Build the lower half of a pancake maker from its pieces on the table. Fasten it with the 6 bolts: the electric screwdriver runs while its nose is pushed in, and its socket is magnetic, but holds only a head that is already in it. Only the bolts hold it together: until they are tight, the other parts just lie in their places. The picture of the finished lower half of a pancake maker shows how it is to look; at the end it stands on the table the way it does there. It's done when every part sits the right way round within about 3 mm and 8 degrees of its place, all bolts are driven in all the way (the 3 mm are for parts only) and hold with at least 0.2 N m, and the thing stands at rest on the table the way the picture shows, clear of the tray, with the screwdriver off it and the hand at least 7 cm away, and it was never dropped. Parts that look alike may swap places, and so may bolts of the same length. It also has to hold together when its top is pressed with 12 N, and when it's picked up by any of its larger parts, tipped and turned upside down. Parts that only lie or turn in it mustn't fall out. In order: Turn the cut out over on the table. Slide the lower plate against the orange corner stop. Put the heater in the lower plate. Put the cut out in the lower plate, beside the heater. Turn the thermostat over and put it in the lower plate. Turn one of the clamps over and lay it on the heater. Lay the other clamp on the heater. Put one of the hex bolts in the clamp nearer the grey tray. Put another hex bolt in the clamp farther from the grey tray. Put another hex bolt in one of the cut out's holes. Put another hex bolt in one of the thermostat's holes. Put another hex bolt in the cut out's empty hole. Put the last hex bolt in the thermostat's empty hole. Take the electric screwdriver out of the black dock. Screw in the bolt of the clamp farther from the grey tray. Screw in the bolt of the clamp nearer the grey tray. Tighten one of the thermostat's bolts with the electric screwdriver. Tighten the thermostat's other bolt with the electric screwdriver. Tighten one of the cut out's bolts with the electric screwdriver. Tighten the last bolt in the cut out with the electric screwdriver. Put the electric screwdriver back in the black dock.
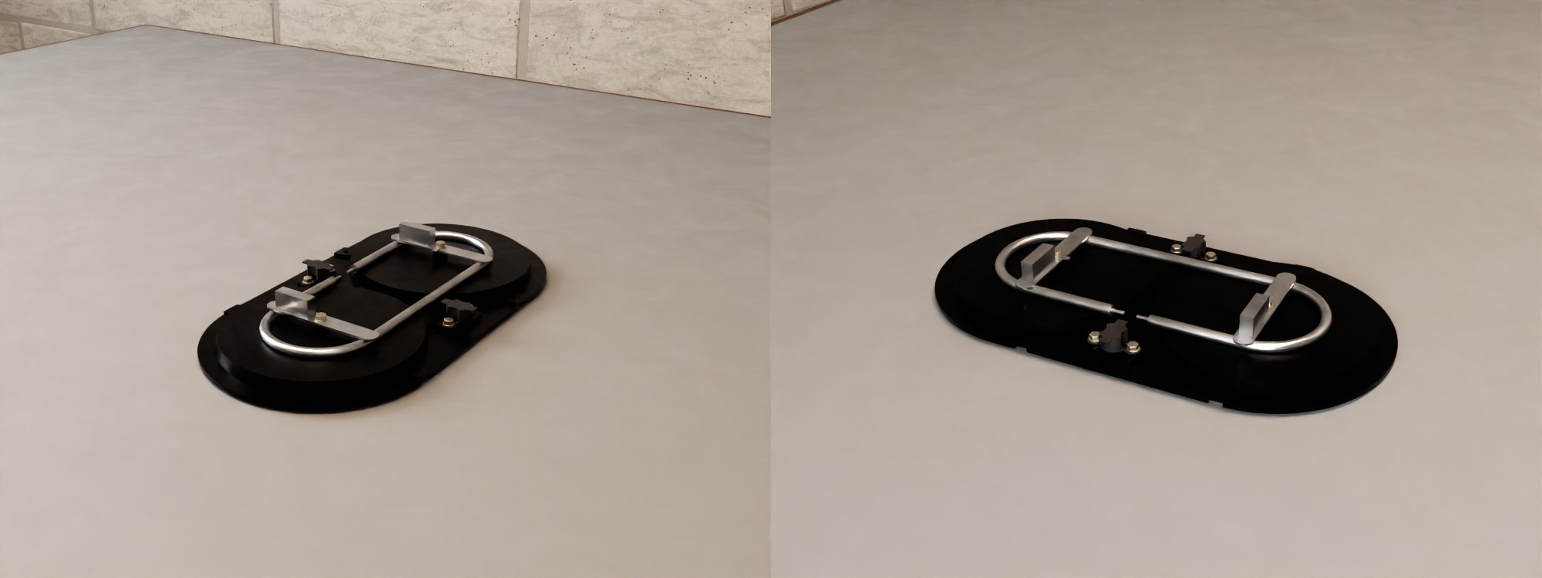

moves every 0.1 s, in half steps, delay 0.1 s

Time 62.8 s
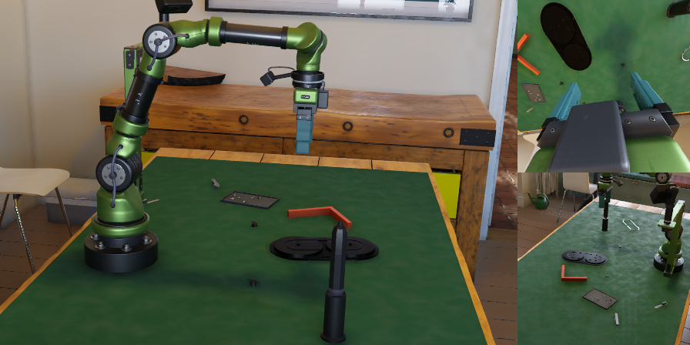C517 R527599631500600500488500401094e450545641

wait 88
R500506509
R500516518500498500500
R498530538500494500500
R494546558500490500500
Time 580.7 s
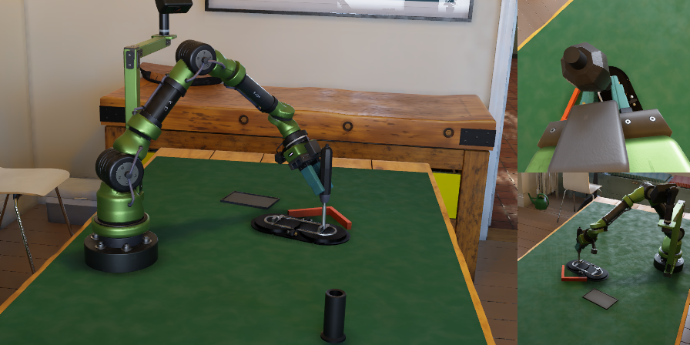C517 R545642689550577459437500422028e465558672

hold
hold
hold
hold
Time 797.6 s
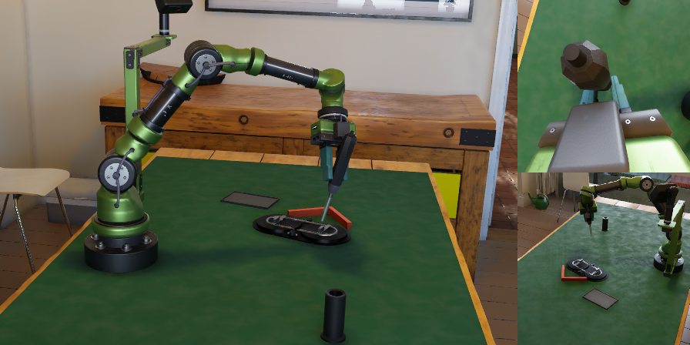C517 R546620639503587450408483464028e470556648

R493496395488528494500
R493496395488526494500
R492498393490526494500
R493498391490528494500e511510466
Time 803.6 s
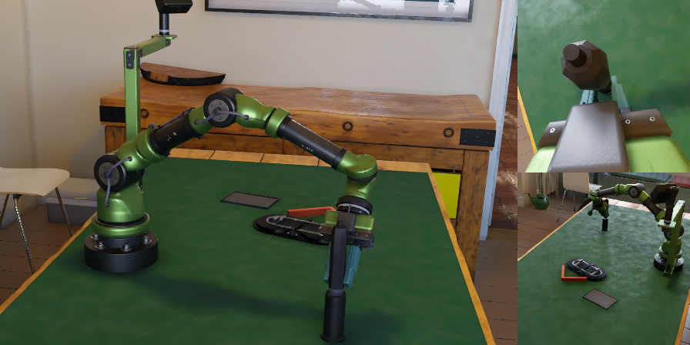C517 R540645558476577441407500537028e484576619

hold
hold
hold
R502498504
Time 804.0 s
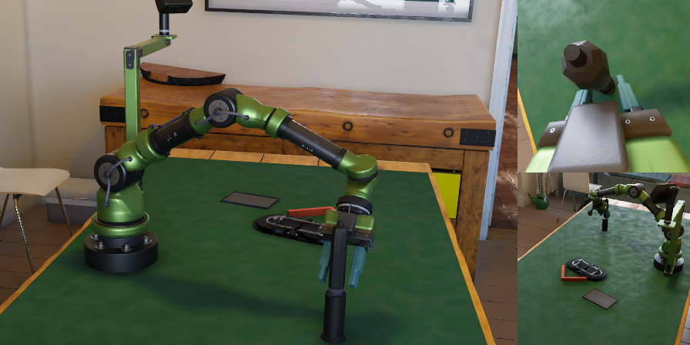C517 R540645558476577441407500537048e485576619

R505494511
R511488528
R519482544
R524480555
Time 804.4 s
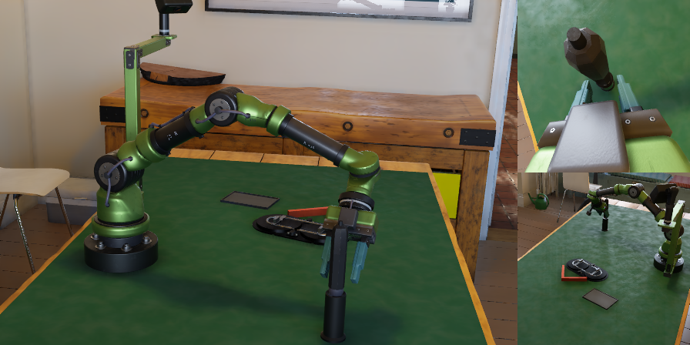C517 R541643562476577441407500537048e485575621

R526478556
R523482549
R514490533
R504496518
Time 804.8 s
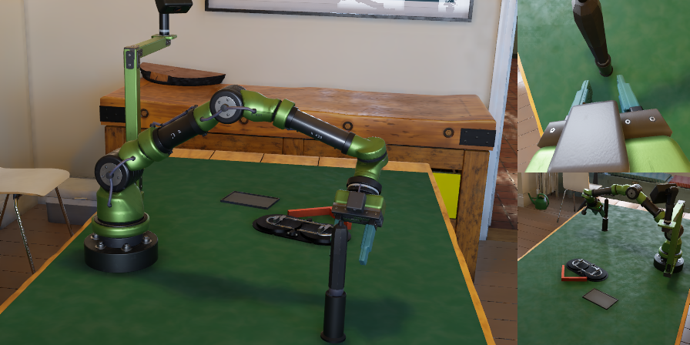C517 R546639573476577441407500537048e487575627

R501498506
hold
hold
hold
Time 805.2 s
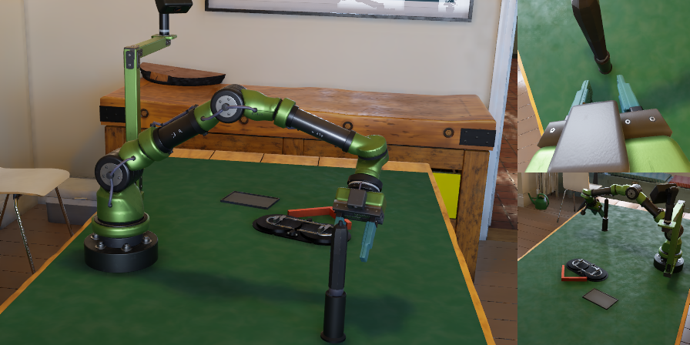C517 R547638575476577441407500537048e487575628

hold
hold
hold
hold
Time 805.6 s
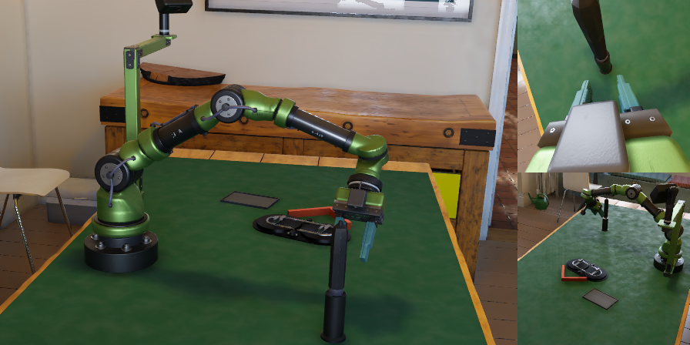C517 R546638575476577441407500537048e487575628

hold
hold
hold
hold
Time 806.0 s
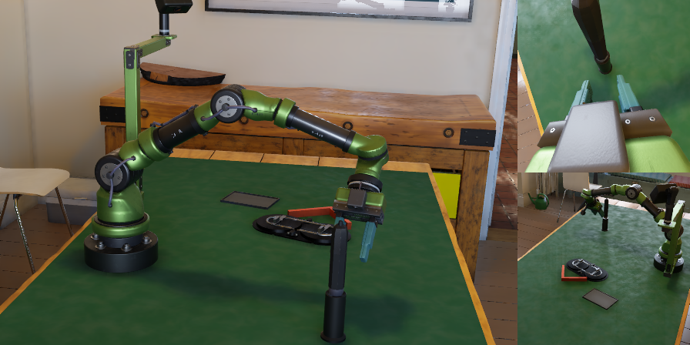C517 R546638575476577441407500537048e487575628

done
